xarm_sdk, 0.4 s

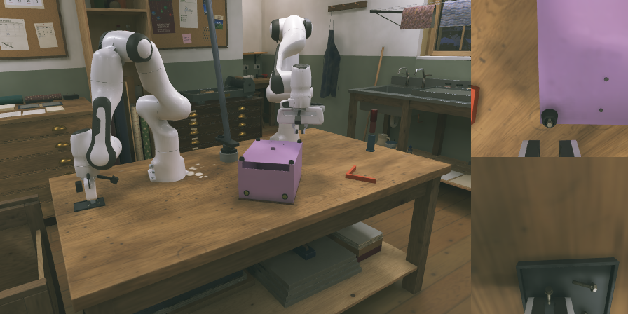R 149 -719 17, 0 0 -100, 99 -13 0, 8. L 403 141 219, 2 -1 -100, -73 -69 -1, 17. Camera 1519 -845 592, -82 48 -32, 51 86 -3
right.set_servo_cartesian([149.1, -719.5, 16.6, -179.8, 0.1, 82.5])
right.set_gripper_position(80)
left.set_servo_cartesian([402.6, 141.0, 218.8, -179.4, -1.2, -46.6])
left.set_gripper_position(180)

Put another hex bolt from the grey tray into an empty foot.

right.set_servo_cartesian([149.1, -719.5, 15.6, -179.8, 0.2, 82.5])
right.set_gripper_position(48)
